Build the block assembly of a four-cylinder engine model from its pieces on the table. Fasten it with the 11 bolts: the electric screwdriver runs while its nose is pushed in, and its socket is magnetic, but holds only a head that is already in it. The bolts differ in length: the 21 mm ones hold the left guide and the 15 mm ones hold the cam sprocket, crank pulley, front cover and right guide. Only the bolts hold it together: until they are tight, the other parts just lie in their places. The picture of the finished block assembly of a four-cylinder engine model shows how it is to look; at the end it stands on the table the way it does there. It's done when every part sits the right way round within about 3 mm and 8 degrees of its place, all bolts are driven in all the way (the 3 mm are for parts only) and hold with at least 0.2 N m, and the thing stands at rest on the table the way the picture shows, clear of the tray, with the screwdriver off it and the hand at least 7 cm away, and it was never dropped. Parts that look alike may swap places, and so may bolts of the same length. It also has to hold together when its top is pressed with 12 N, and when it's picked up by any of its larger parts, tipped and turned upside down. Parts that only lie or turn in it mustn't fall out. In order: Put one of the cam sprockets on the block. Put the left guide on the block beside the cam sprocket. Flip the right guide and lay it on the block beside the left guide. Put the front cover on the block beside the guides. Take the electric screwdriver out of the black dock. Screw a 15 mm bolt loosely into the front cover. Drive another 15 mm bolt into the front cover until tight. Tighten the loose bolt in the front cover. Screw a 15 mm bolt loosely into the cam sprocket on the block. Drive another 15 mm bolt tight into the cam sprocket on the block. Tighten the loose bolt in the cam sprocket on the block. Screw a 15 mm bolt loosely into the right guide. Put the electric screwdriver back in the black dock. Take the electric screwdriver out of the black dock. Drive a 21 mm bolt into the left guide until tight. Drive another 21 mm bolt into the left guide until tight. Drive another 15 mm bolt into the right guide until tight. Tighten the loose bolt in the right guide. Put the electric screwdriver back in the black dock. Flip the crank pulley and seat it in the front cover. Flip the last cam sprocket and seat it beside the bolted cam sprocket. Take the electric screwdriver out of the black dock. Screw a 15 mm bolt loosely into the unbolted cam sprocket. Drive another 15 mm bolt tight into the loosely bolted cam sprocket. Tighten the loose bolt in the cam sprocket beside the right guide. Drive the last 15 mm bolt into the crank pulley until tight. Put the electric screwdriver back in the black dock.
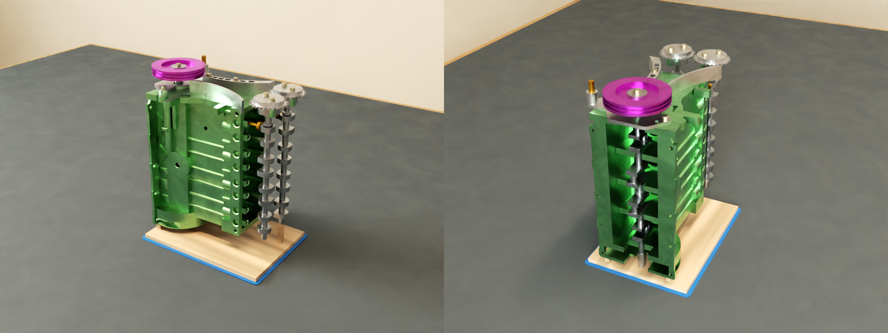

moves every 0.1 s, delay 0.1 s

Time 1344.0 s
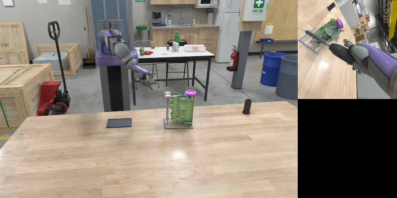C525 R496602502499590457598492482000t565596579i521544588m505535581r489532577l472539573e458560549

R545466499489503514500
R546468498488502514500
R546470498487502513500
R545473499486502513500
R545475500486502512500
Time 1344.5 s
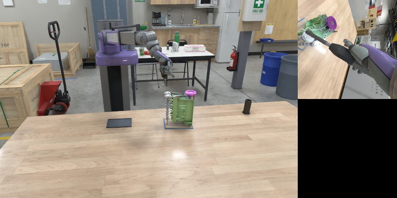C525 R518586500477577440597511477000t565596579i521544588m505535581r489532577l472539573e487545555

R547477502485502511500
R547480503485502509500
R548483504485502508500
R545487505486501505500
R541491506487500503500
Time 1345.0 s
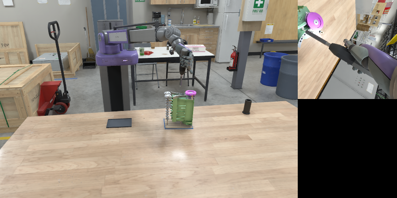C525 R541575500463554425593520469000t565596579i521544588m505535581r489532576l472539573e516542563

R533496506490500501500m500499495
R524501505492499500500
R512507503
R504511503
hold
